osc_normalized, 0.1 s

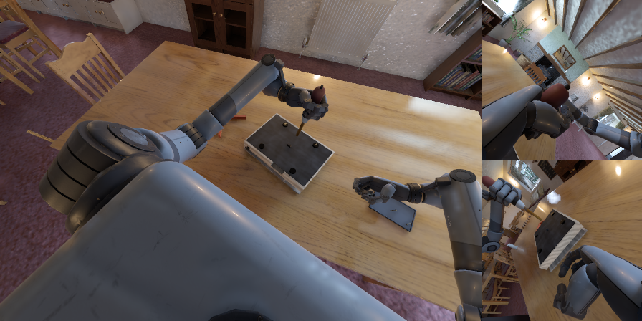R 462 -205 98, -84 51 -21, 54 71 -45, 3, tips 18 32 107, 25 60 109, 6 44 75, -13 41 66. L 502 39 290, -77 -64 2, -64 77 -1, 0, tips 38 -58 105, 24 -37 71, 6 -35 70, -12 -32 65. Base. Head 35 62. Camera 103 36 650, 38 27 -88, 57 -82 0

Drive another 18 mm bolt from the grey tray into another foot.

[0.017, -0.045, -0.017, -0.025, -0.086, 0.167, 0.94, 0.000, 0.000, 0.000, 0.000, 0.000, 0.000, 0.000, 0.000, 0.000, 0.000, 0.000, 0.000, -0.093, -0.095, 0.018, 0.000, 0.000, 0.000, 1.00, 0.000, 0.000, 0.000, 0.000, 0.000, 0.000, 0.000, 0.000, 0.000, 0.000, 0.000, 0.000, 0.000, 0.000, 0.000, 0.000, 0.000]
